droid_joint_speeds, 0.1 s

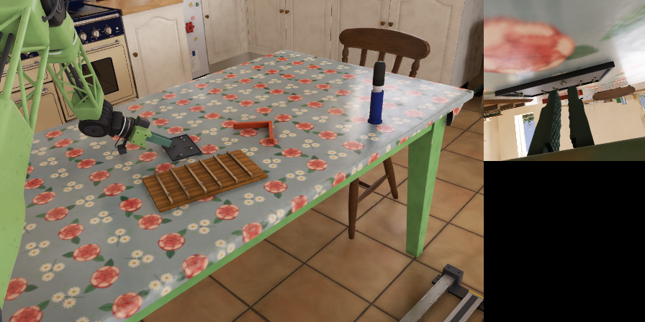R joints -12 60 89 -83 52 -38, 1030 6 21, 38 -72 -57, 88 47 0, 12. Torso joints 609. Base. Camera -150 -360 633, 86 10 -50, 8 -99 -7

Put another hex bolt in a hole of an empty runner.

[0.02, 0.02, 0.00, -0.04, -0.02, 0.03, 0.88, 0.000, 0.000, 0.000, 0.00]
